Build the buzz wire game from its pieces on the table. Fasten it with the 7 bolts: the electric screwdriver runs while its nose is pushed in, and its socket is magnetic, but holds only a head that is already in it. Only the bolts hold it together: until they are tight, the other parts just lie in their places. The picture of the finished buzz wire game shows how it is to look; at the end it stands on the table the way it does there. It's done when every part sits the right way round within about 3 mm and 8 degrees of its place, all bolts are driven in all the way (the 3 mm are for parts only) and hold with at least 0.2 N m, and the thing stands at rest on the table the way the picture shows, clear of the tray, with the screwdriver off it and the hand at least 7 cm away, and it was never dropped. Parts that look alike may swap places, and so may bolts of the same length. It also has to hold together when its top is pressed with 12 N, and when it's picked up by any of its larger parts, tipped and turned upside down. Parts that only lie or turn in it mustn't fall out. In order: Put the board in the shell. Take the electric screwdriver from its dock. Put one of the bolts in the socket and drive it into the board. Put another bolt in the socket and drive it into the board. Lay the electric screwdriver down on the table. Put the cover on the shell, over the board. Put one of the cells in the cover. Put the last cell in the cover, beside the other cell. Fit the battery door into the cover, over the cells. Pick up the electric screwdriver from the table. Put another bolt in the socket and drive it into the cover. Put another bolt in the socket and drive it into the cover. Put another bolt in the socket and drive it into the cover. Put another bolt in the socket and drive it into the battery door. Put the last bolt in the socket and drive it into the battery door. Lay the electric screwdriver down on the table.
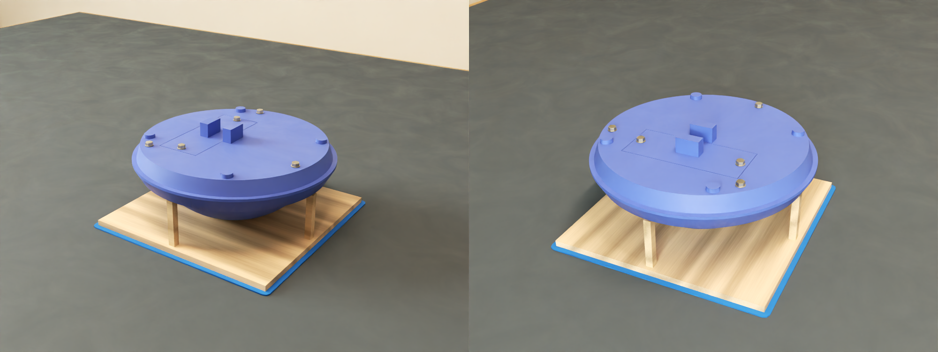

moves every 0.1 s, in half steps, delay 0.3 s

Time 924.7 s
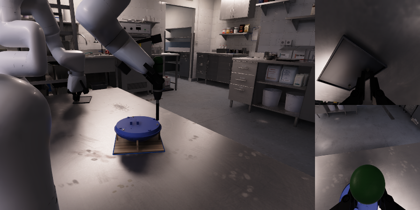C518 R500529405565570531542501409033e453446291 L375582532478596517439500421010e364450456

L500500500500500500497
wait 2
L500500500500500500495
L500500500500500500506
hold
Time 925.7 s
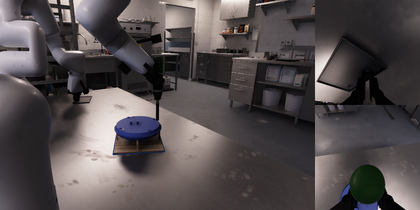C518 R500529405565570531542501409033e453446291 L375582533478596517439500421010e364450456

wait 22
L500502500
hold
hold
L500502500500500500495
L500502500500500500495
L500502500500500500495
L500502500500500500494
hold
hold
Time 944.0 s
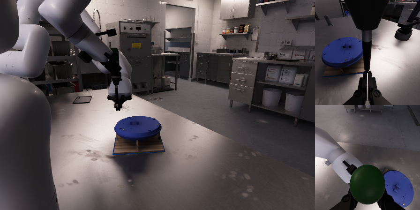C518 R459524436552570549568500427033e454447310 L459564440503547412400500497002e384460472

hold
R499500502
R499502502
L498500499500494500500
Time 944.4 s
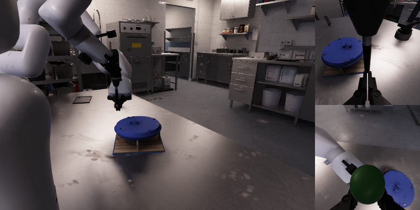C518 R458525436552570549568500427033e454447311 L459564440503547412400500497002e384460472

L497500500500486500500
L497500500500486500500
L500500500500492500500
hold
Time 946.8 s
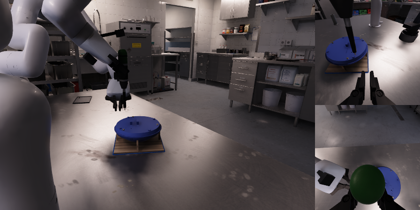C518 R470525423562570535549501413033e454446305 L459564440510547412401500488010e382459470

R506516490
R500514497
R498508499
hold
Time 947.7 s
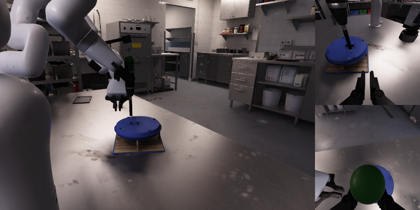C518 R475530416566570528539500408033e453446303 L459564440510547412401500488010e382459470

hold
hold
hold
hold
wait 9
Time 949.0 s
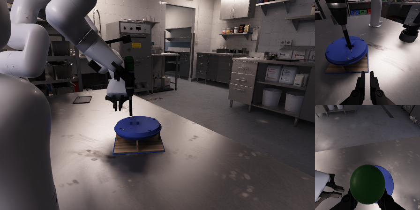C518 R475530417566570528539500408033e453446303 L459564440510547412401500488010e382459470

hold
hold
hold
hold
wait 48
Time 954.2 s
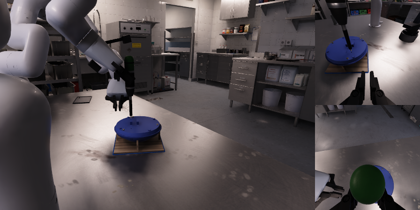C518 R475530417566570528539500408033e453446303 L459564440510547412401500488010e382459470

hold
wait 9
R500500500
R502502501
R500506500
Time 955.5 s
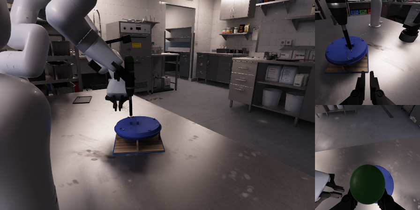C518 R475530417566570528539500408033e453446303 L459564440510547412401500488010e382459470

R500504500
R498504499
R498502499
R499502502
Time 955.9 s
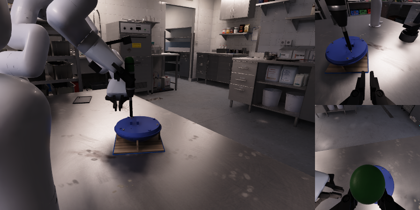C518 R475531417566570528539500408033e454446304 L459564440510547412401500488010e382459470

R499500502
hold
R498498499
R500498497
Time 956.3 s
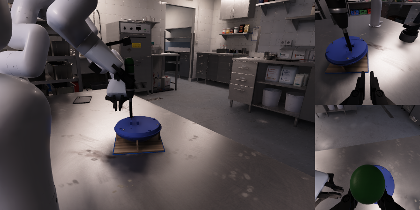C518 R475532417566570528539500408033e454446304 L459564440510547412401500488010e382459470

hold
hold
R502498501
hold
R499500502
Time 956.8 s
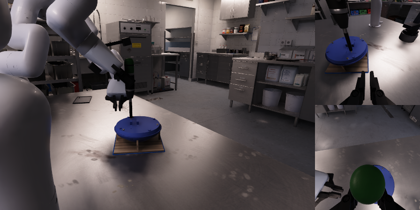C518 R475532416566570528539500408033e454446304 L459564440510547412401500488010e382459470

R497502500
R497504500
hold
R500504500
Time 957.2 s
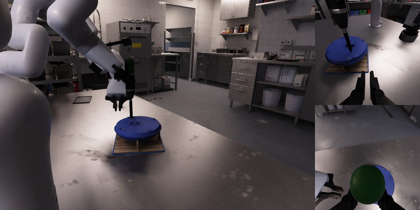C518 R475532417566570528539500408033e454446304 L459564440510547412401500488010e382459470

hold
hold
hold
hold
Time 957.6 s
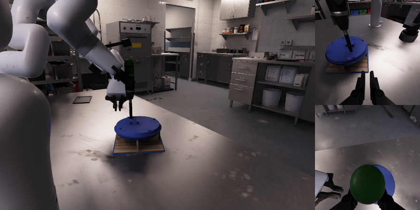C518 R475533417566570528539500408033e454446305 L459564440510547412401500488010e382459470

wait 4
R502500501
R503500503
R503498503
R503498503
R500498500
R498498499
R495498496
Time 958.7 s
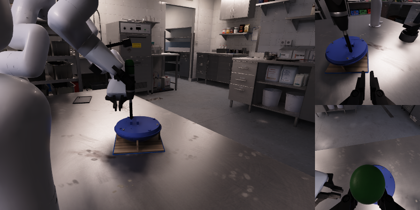C518 R475533417566570528539500408033e454446305 L459564440510547412401500488010e382459470

R495498496
R495498496
hold
R499500502
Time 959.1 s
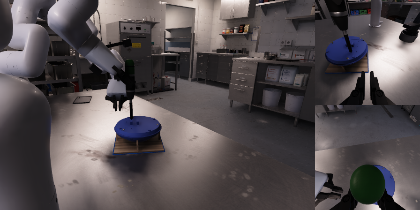C518 R475533417566570528539500408033e454446305 L459564440510547412401500488010e382459470

R499500504
hold
R497498503
R499498502
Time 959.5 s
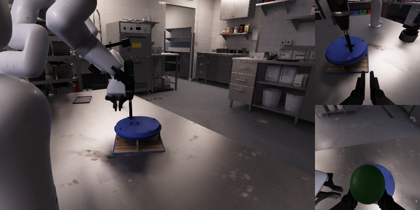C518 R475533416566570528539501408033e454446305 L459564440510547412401500488010e382459470

R501498498
R504498495
R505498497
hold
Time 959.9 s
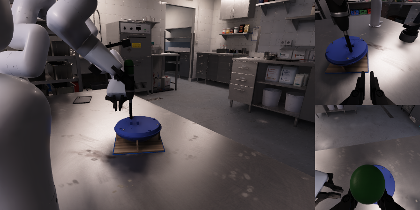C518 R475533417566570528539500408033e454446305 L459564440510547412401500488010e382459470

R503500500
R500500500
R499500502
hold
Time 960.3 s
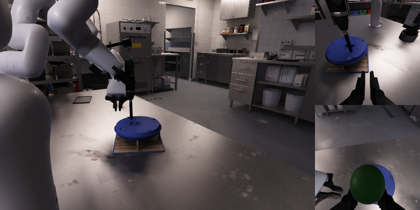C518 R475533416565570528539501408033e454446304 L459564440510547412401500488010e382459470

hold
hold
hold
hold
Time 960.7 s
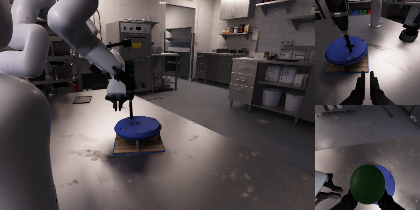C518 R475533417566570528539500408033e454446305 L459564440510547412401500488010e382459470

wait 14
R497500500 L499494504
R498504499 L497484516
R498508499 L493478533503498500500
R498510499 L486482551504494501500
R500512500 L479490571509488502500
R500512500 L470502589513484503500
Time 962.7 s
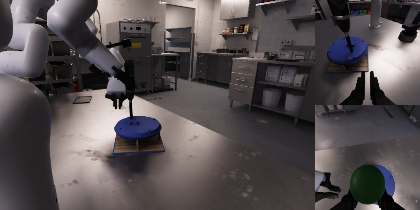C518 R475533417566570528539500408033e454446305 L458562444511548413401500488010e381457468

L464508593516482503500
R501510498 L461510597517478504500
R501512498 L455510595519478505500
L449514590518478507500
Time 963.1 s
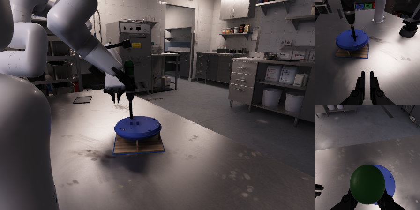C518 R475534417566570528539500408033e454446306 L453561459518554418402500478010e377455466

R501512498 L445512582518478507500
L439512577516480508500
R501512498 L435510571516480508500
R501512498 L426512566516480508500
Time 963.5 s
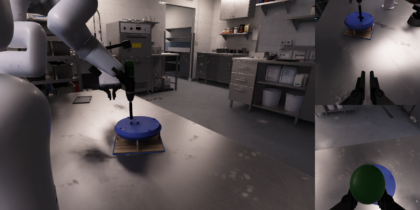C518 R475534417566570528539500408033e454446306 L443563480529566430408500462010e373453462

R501512498 L422512562516480508500
R501512498 L421512564515480510500
L421510564514480512500
L418510564514480512500
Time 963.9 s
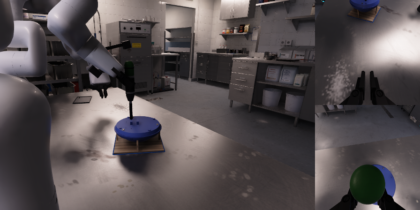C518 R475534417566570528539500408033e454446306 L427566495534575444415500448010e369450458

L418510564514480512500
L418510564514480512500
L422508565514480514500
L422508565514478514500
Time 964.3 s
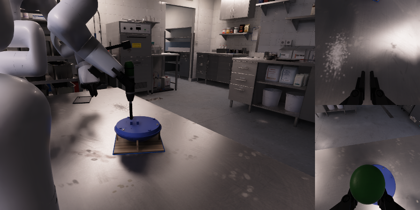C518 R475534417566570528539500408033e454446306 L410568509536583458424500435010e366449455

L425510565513480513500
L424510567511480515500
L428508570511480515500e481510523
L430508572510478516500
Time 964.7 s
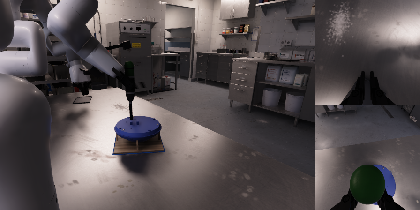C518 R475534417566570528539500408033e454446306 L390570525532591473436500423010e363450457

L431512573510478516500
L433512577510480516500
L441514571510480516500
L464518556508484515500
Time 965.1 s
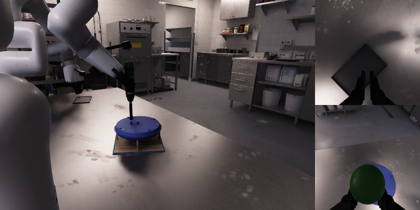C518 R475534417566570528539500408033e454446306 L376572539526595484448500415010e360452461

L487522531505488509500
L505520509503494505500
L513512497
L512506495
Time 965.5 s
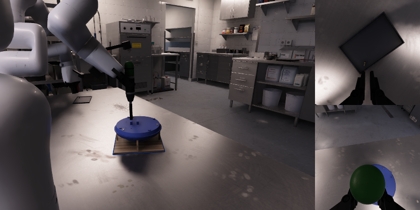C518 R475535417566570528539500408033e454446306 L366576553517598492460500408010e358456469

hold
L502498501500500500500
hold
hold
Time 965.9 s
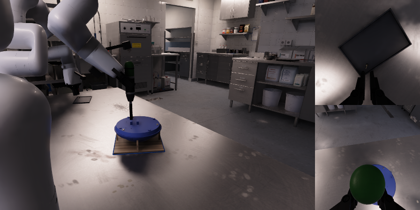C518 R475535417566570528539500408033e454446306 L367578553516599494461501408010e358456470

R501506498
R501502498
R501498498500498500500
R501498498500494500500
R501500498500492500500
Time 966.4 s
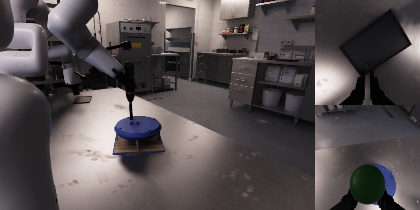C518 R475534417566570528539500408033e454446306 L367578553516598494461500408010e359456471

hold
R501500498
hold
hold
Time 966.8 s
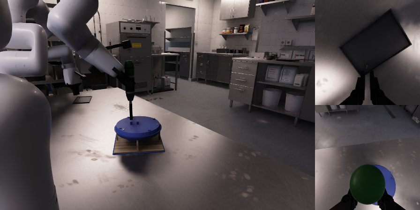C518 R475534417565570531543500410033e454446304 L367578553516598494461500408010e359456471

hold
R501498498
R500494500
R500488500
R500480500
R500476500
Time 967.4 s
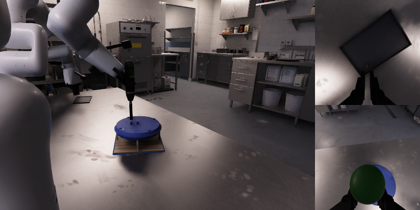C518 R475534416564570531543501410033e454446304 L367578553516598494461500408010e359456471

R496480502
R499488502
R499492502
hold
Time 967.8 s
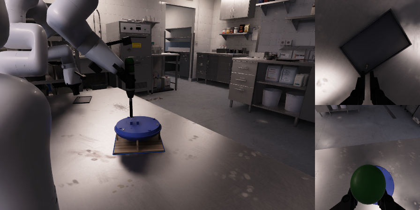C518 R475531416565570530543500410033e453446302 L367578553516598494461500408010e359456471

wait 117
L501502498
L504502498
L508502496
L511502496500502500500
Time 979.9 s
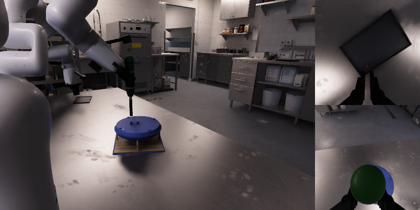C518 R475530416565570531543500410033e453446302 L367578553516598494461500408010e359456471

L509502495
L508502496
L510502498
L511502496500502500500
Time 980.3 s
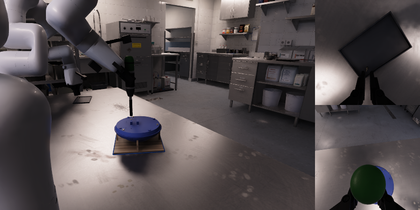C518 R475530416565570531543500410033e453446302 L369579552516598493460500408010e359456470

L509502495
L508502496
L508504496
L510504498
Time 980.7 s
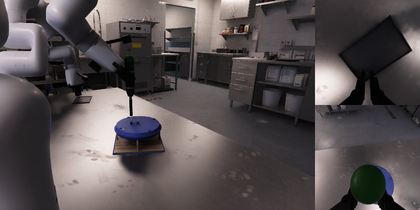C518 R475530416565570531543500410033e453446302 L371579551516598493460500408010e359456470

L510504498500502500500
L510504498
L507506495
L503508497
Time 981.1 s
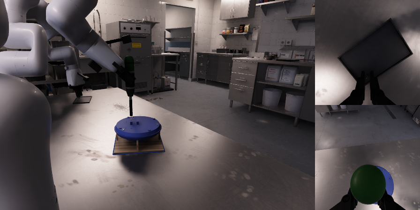C518 R475530416565570531543500410033e453446302 L373580550516599493460500409010e360456470

L501508498
L501506498
L500504500
L500504500
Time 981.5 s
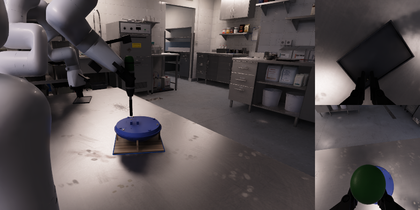C518 R475530416565570531543500410033e453446302 L374581550516598493459500409010e360456471

L500504500
L500504500
L500504500
L500504500
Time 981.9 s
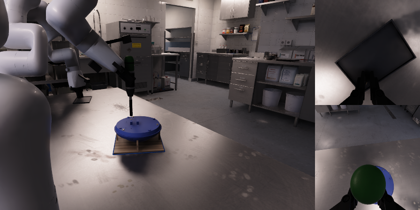C518 R475530416565570531543500410033e453446302 L374582550516599493459500409010e360457471

hold
L500500500
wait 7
L500500500500500500497
L498498499500500500497
L498498499500500500497
hold
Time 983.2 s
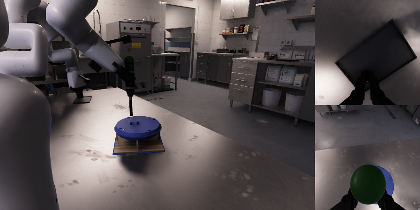C518 R475530416565570531543500410033e453446302 L374583550516599493459500409010e360457472

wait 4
L502500501
L506500502
L509500502
L509500502
